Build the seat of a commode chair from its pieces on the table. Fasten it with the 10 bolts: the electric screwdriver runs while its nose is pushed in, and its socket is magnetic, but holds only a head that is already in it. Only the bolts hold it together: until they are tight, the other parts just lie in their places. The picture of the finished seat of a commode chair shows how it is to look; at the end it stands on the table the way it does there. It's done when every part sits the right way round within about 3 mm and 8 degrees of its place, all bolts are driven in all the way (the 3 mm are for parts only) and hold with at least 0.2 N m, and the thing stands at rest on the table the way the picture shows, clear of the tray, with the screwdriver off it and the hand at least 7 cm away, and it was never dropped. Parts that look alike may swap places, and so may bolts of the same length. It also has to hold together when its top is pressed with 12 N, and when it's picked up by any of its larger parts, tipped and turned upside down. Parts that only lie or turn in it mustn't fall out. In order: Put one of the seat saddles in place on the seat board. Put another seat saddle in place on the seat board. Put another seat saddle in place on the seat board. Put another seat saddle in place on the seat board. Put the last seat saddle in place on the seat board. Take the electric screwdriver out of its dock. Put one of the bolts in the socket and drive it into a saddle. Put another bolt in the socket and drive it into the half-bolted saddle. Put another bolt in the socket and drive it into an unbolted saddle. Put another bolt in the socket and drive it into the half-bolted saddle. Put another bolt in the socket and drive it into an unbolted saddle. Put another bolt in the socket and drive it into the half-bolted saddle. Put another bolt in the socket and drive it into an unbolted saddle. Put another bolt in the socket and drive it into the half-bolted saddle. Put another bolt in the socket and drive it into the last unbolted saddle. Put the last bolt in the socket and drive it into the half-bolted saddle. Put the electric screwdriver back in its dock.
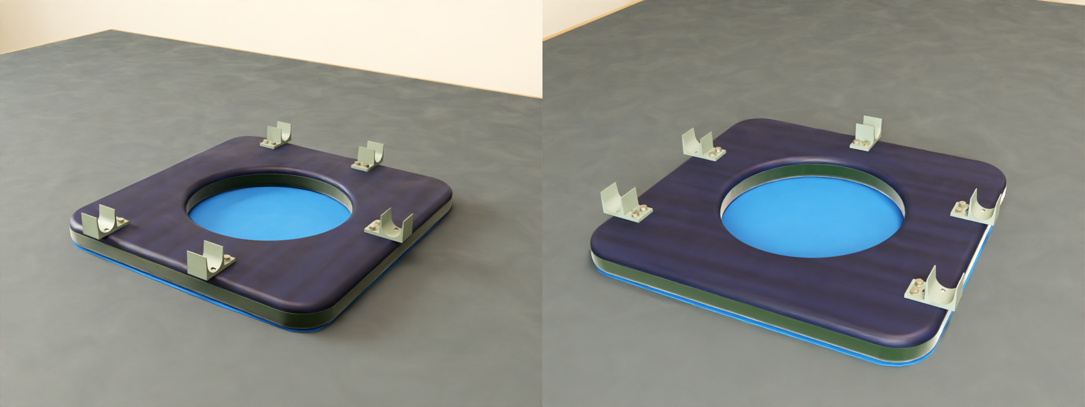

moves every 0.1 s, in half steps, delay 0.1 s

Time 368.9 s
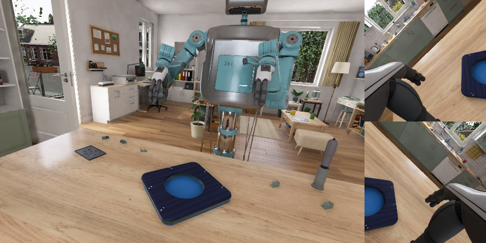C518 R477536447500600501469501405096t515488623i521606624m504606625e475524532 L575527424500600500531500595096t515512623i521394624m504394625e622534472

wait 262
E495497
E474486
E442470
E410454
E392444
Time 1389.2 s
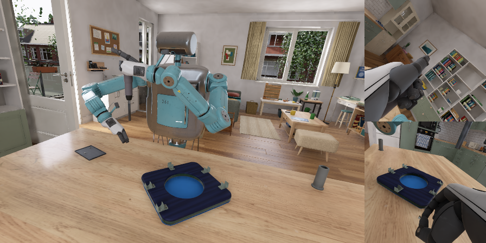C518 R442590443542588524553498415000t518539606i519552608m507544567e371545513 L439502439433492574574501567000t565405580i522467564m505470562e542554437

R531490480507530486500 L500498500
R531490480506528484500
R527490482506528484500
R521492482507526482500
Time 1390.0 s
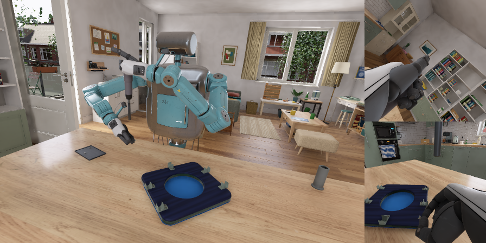C518 R451586435572568515522499402000t518539606i519552608m507544567e373550513 L439502439433492574574502567000t565405580i522467564m505470562e542554437

R498500490506506464500
R498500490508506464500
R496502491508506464500
R495502489506506464500
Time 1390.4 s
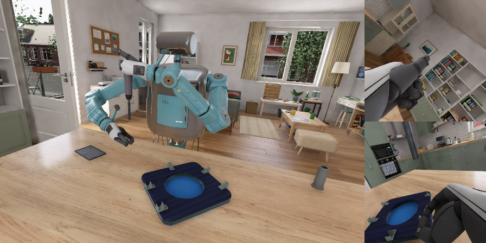C518 R451585433588546514517499401000t518539606i519552608m507544567e376559516 L439502439433492574574502567000t565405580i522467564m505470562e542554437

R498502490505506463500
R498500490505506463500
R496500491504506465500
R496502491504506465500
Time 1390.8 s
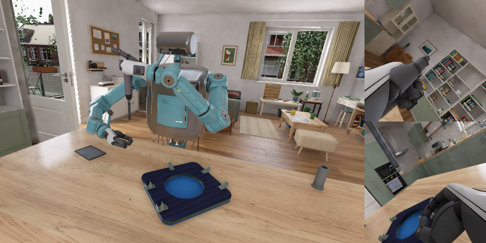C518 R451584430597521512512499401000t518539606i519552608m507544567e382569518 L439502439433492574574502567000t565405580i522467564m505470562e542554437

R499502492505506463500t500502499e535538504
R500502491504506463500
R500502491504506463500e550544504
R499502492503506466500
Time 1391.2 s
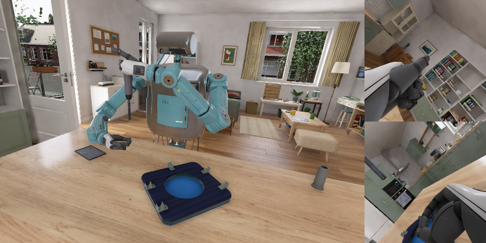C518 R450584429600498508508499400000t518539606i519552608m507544567e391577519 L439502439433492574574502567000t565405580i522467564m505470562e542554437

R501502493502506469500e556542504
R501500493502504475500
R500502496502502484500e536522502
R499500498500502491500
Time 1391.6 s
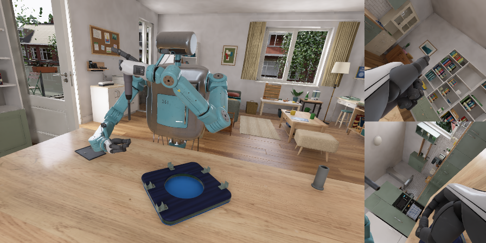C518 R450583427597477505505499400000t518539606i519552608m507544567e400584519 L439502439433492574574502567000t565405580i522467564m505470562e542554437

hold
hold
hold
hold
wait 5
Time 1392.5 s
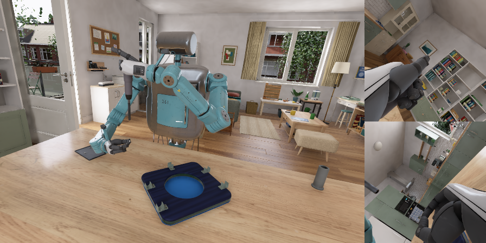C518 R450583427597475504504499400000t518539606i519552608m507544567e401585520 L439502439433492574574502567000t565405580i522467564m505470562e542554437

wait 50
L501506502500504500500
L503516503498508501500
L506530504496516500500
L510542507496522500500
L511552510496528502500
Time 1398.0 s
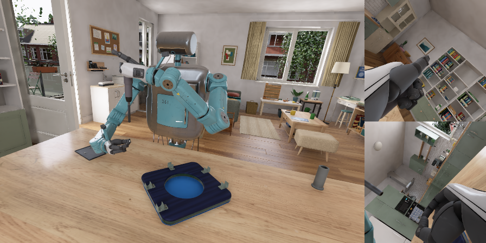C518 R450583427597475504504499400000t518539606i519552608m507544567e401585520 L440508440441492581581503559000t565405580i522467564m505470562e540558439

L511558510496530502500
L510554509496526502500
L509544505496518502500
L505530502498510501500
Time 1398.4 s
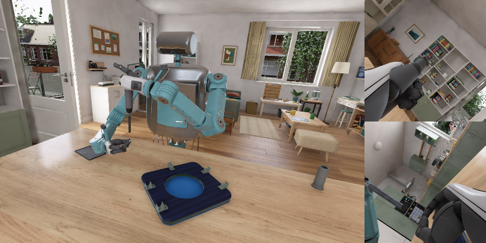C518 R450583427597475504504499400000t518539606i519552608m507544567e401585520 L443518442456492589589505545000t565405580i522467564m505470562e538563443

L501518502
L499508503497502499500
hold
hold
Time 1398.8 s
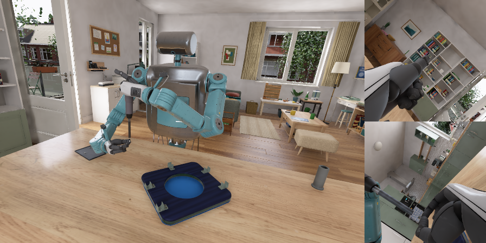C518 R450583427597475504504499400000t518539606i519552608m507544567e401585520 L444521442459493591591506542000t565405580i522467564m505470562e537564444

Rt499502499
hold
Rt500502499
hold
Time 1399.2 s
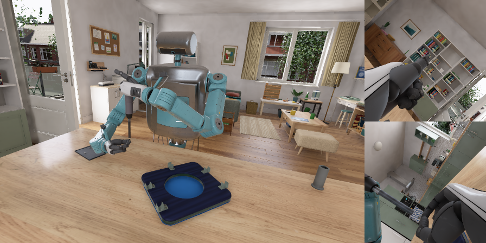C518 R450583427597475504504499400000t517539606i519552608m507544567e401585520 L443521442459493591591506542000t565405580i522467564m505470562e537564444

hold
hold
hold
hold
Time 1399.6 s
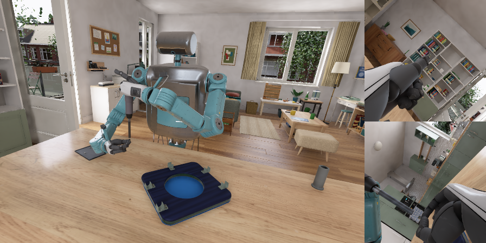C518 R450583427597475504504499400000t518539606i519551608m507544567e401585520 L443521442459493591591506542000t565405580i522467564m505470562e537564444

hold
hold
hold
hold
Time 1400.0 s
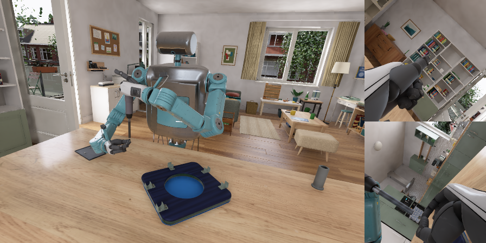C518 R450583427597475504504499400000t518539606i519551608m507544567e401585520 L443521442459493591591506542000t565405580i522467564m505470562e537564444

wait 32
L502502499
L502506499
L502510499
L501510502
R500498500 L501510502
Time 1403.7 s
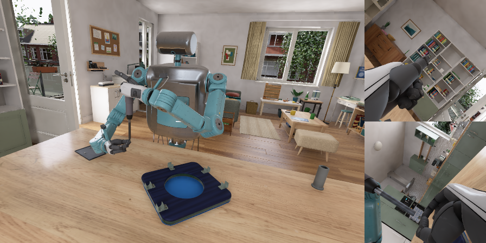C518 R450583427597475504504499400000t518539606i519551608m507544567e401585520 L444523442459493591591506542000t565405580i522467564m505470562e538565445

L501506502
L502504499
L502504499
hold
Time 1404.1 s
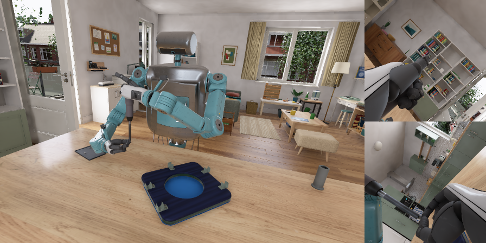C518 R450583427597475504504499400000t518539606i519551608m507544567e401585520 L444525442459493591591506542000t565405580i522467564m505470562e538566445

hold
Rt501503499 L498500501499498498500
L497500499499492498500
L497500499498490501500e515504500
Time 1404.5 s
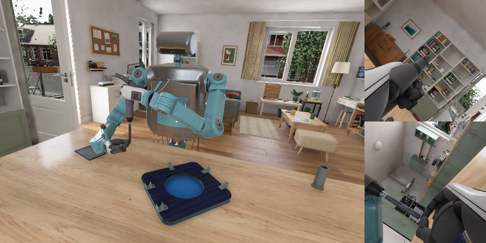C518 R450583427597475504504499400000t518539606i519552608m507544567e401585520 L444525442458493590590505543000t565405580i522467564m505470562e539566445

L497500499498488501500
Le517498495
L501500502499502498500e509490492
L503500503499510498500
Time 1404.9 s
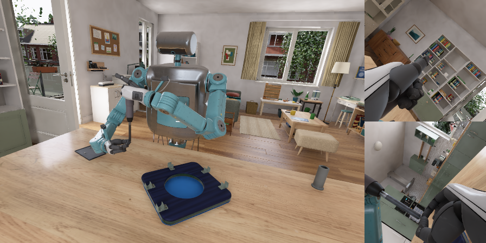C518 R450583427597475504504499400000t518539606i519552608m507544567e401585520 L443525442452493587587506548000t565405580i522467564m505470562e541566444

L503500501500514500500
L503500501500514500500
L504502500500512500500
hold
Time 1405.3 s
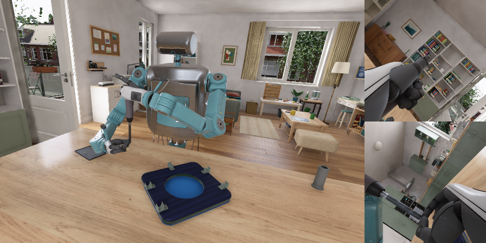C518 R450583427597474504504499400000t518539606i519552608m507544567e401585520 L444525442460493592592505540000t565405580i522467564m505470562e539564444

L500500500499500498500e507496497
L498498501499494498500
L498494501498492501500
L498492501498492501500
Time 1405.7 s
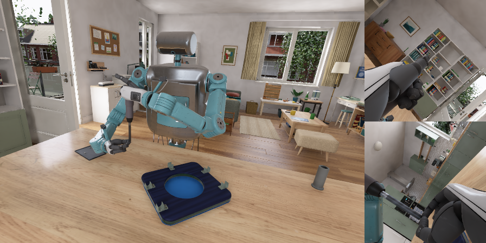C518 R450583427597474504504499400000t518539606i519552608m507544567e401585520 L444525442459493591591505541000t565405580i522467564m505470562e540564443

L498490501500496500500
L500492500
hold
hold
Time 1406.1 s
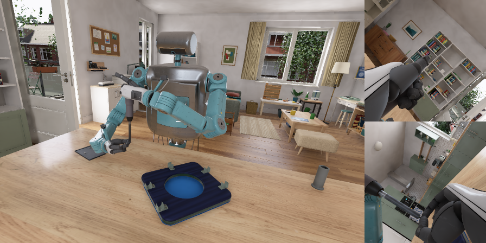C518 R450583427597475504504499400000t518539606i519552608m507544567e401584520 L444524442457492590590506543000t564405580i522467564m505470562e540564443

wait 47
Rt499503498
hold
hold
hold
hold
Rt501502498
hold
hold
hold
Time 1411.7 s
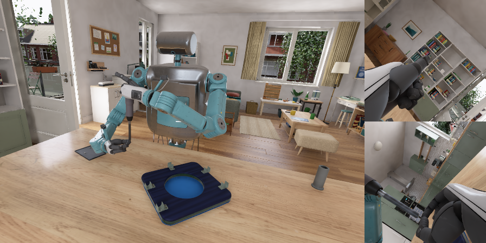C518 R450583427597475504504499400000t518539606i519552608m507544567e401585520 L444524442457493590590506543000t564405580i522467564m505470562e540564443

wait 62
R500500500t501502499
Rt500501500i500499500
Rt500499500i500501500
hold
Rt500498500i500502500
Rt500495500i499507500m500500502
Rt500496500 L500498500
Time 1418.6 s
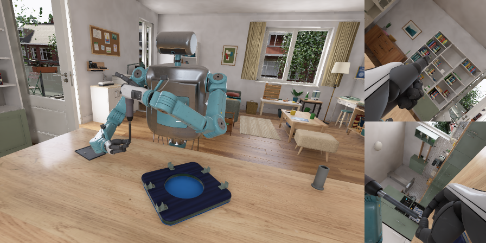C518 R450583427597475504504499400000t518537606i519555608m507544568e401585520 L444524442457493590590506543000t564405580i522467564m505470562e540564443

Rt500498501m500501503
Rm500500502
R498502501m499500502
Rm499500502
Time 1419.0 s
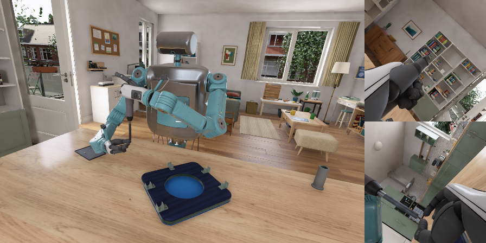C518 R450583427597475504504499400002t518535607i518559608m506544571e401585520 L444524442457493590590505543000t564405580i522467564m505470562e540564443

R491506500m500500502 L499494503
R483508501499500503500t500501500i500499500m500499503 L501488502
R471510504499496513500t500502499i500498499m500499502 L503488501497498499500
R462514508498492525500i500497499m500500498 L504494498497496499500
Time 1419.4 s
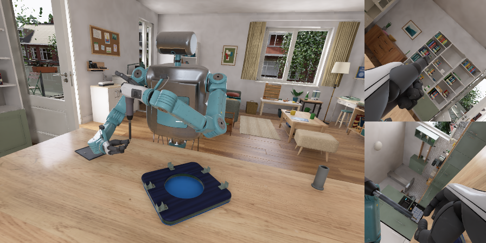C518 R447585427597478505505499400001t518535607i518559608m506543574e400583519 L444522442457493590590505543000t564405580i522467564m505470562e540564443

R456514515496488541500t500502499m500500497 L513512501499494498500
R455510522494484557500m500500497 L527532501500490500500
R455508526490480568500t500499501i500501501m500500502 L549542502500488500500
R454508529486480572500t500499501 L568540501497488499500
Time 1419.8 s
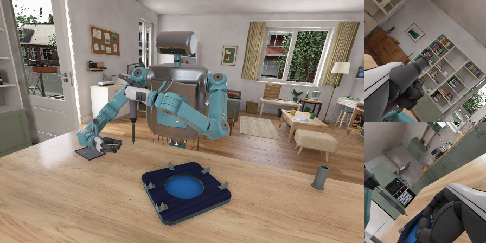C518 R436590432596523517518499402000t518536606i518557608m506543572e387574519 L451529442450493586586505550000t564405580i522467564m505470562e548569446

R454508529484480573500 L584526502497492499500
R456508530481478572500m500500502e445436509 L595512502499494498500e589514524
R458508529479474566500 L601502501500496500500
R460510528477468558500 L605498500498498501500
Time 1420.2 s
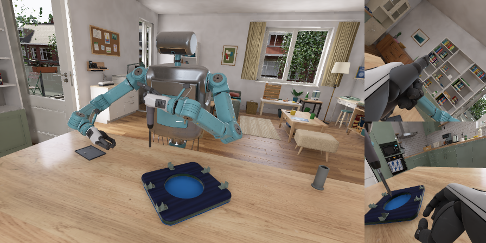C518 R427593438573564524533498406000t518536607i519558608m506543574e376561521 L468532442446493584584505555000t564405580i522467564m505470562e567573452

R464514527479456546500 L607498499497498499500
R463516525480444535500 L607502499499498498500
R467516523482434523500 L606502502500498500500e584490542
R467514523484428518500 L606498502
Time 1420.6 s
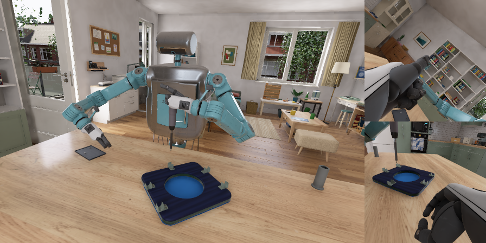C518 R418597444541585534566497425000t518536607i519558608m506543574e375557516 L491532442443493582582505557000t564405580i522467564m505470562e585572460

R469512524482424514500 L604498502498498501500
R467512525482424510500 L603500501
R466514526482424508500 L597510501499496498500
R466516526481424506500 L587522499499494498500
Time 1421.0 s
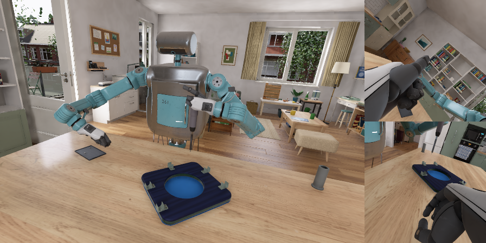C518 R410600450514592537596497471000t518536607i519558608m506543574e379555506 L512533443440494580580505560000t564405580i522467563m505470562e599569471

R466516526481424502500e509484472 L568542501500494500500
R466514526485422500500 L548560499500492500500
R466512526488422499500e506476473 L530570498500490500500
R470514526493422499500e501464471 L519570498497492499500
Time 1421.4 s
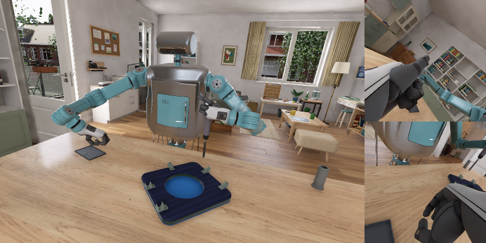C518 R402603455495596527596497527000t518536607i519558608m506543574e380551501 L522544442435493576576504565000t564405580i522467563m505470562e603572483

R469514524497422499500e500454470 L511560500497496499500
R469512524500422500500e502452471 L503548503
R470512522500422500500e502452475 L501532502
R471512524500420500500e500456480 L501518502
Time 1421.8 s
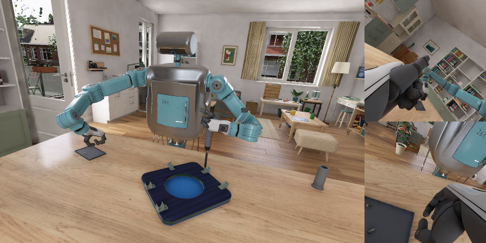C518 R394607460481597518561497579000t518536607i519558608m506543574e380542495 L524555443433494574574504567000t564405580i522467563m505470562e602575487

R469514524500420500500e495458489 L500508500
R467514525500422500500 L500502500
R468514527500422500500
R467514525500422500500e484486518
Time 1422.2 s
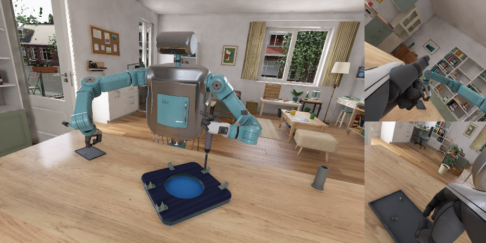C518 R388609465475597506514497599000t518536607i519558608m506543574e378536495 L524556442434494574574504567000t564405580i522467563m505470562e602575487

R468518521501428502500
R469522518501438502500
R475528513500454500500
R482530508500470500500
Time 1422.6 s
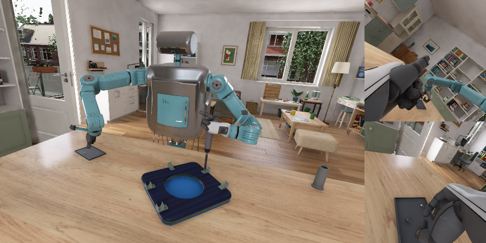C518 R381614468474597495469497595000t518536607i519558608m506543574e375534500 L524556442434494574574504567000t564405580i522467563m505470562e601575488

R488526503500486500500
R492518501500496500500
R496510500
hold
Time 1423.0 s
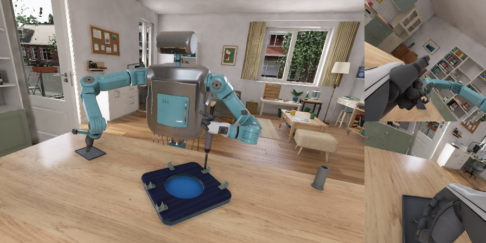C518 R379618468475597493463497593000t518536607i519558608m506543574e375536500 L524556442434494574574504567000t564405580i522467563m505470562e601575488

hold
hold
hold
hold
hold
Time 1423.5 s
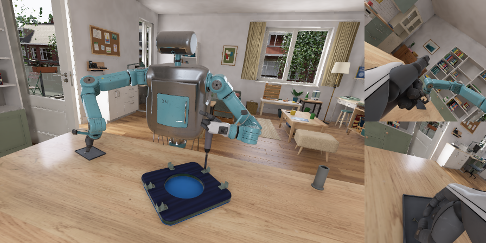C518 R379618468475597493463497593000t518536607i519558608m506543574e375536500 L524556442434494574574504567000t564405580i522467563m505470562e602575488

hold
hold
hold
hold
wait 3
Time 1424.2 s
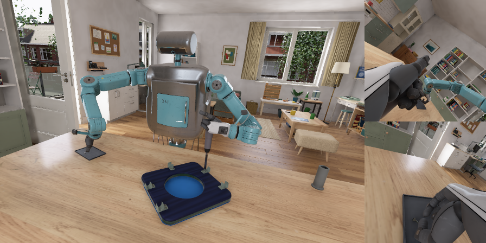C518 R379618468475597493463497593000t518536607i519558608m506543574e375536500 L524556442434494574574504567000t564405580i522467563m505470562e601575488

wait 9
L498500501
L497502499
L495502498
L497502497
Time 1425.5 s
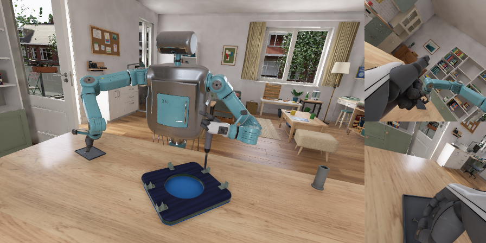C518 R379618468475597493463497593000t518536607i519558608m506543574e375536500 L523557442434494575574504567000t564405580i522467563m505470562e601575487

L499504498
L501504497
L501504497
L499504498
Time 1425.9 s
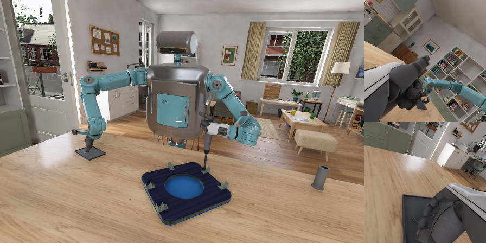C518 R379618468475597493463497593000t518536607i519558608m506543574e375536500 L523558442434494574574504567000t564405580i522467563m505470562e601575487

L500504500
L500498500
hold
hold
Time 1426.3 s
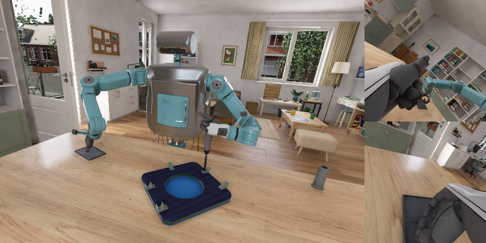C518 R379618468475597493463497593000t518536607i519558608m506543574e375536500 L523558442434494575574504567000t564405580i522467563m505470562e601575487

hold
hold
hold
hold
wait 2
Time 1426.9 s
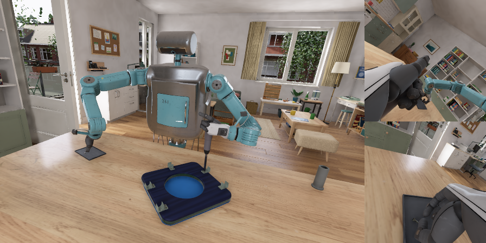C518 R379618468475597493463497593000t518536607i519558608m506543574e375536500 L523558442434494574574504567000t564405580i522467563m505470562e601575487

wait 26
L501496502
L502492504
L501494502
L500500500
L500504500
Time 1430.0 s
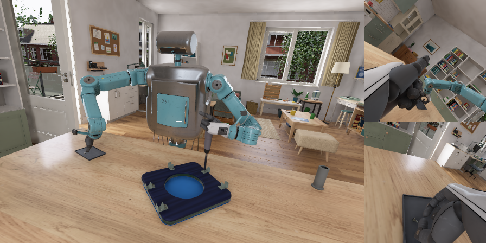C518 R379618468475597493463497593000t518536607i519558608m506543574e375536500 L523557442434494574574504567000t564405580i522467563m505470562e601575487

L500504500
L500504500
L500506500
L500506500
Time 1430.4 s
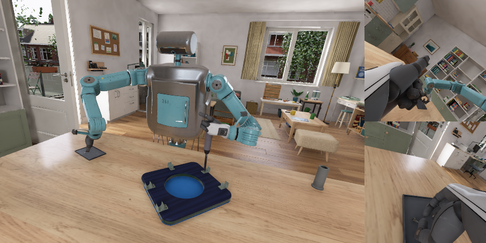C518 R379618468475597493463497593000t518536607i519558608m506543574e375536500 L523558442433494574574505567000t564405580i522467563m505470562e601575487

L500498500
hold
hold
hold
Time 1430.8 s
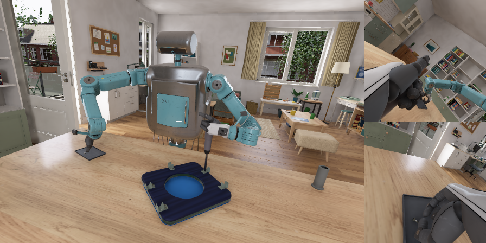C518 R379618468475597493463497593000t518536607i519558608m506543574e375536500 L523558442434494574574504567000t564405580i522467563m505470562e601575487

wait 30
L500498500
L498494501
L498492501
hold
